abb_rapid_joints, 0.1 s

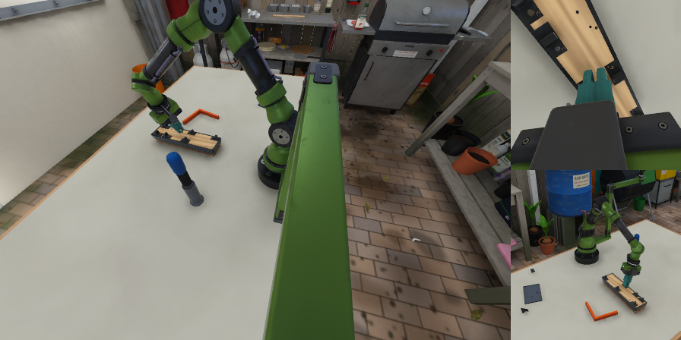R joints 16 32 20 98 -50 67 26, 441 -65 88, 0 -28 -96, -40 -88 26, 5. Camera -3 427 540, 14 -60 -78, -97 -23 0
MoveAbsJ [15.8,31.9,20.0,98.0,-50.3,66.6,25.8], vmax, fine, tool0;
g_MoveTo 4.7;

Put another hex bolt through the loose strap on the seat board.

MoveAbsJ [25.0,33.8,25.5,95.1,-42.6,69.1,3.5], vmax, fine, tool0;
g_MoveTo 4.1;
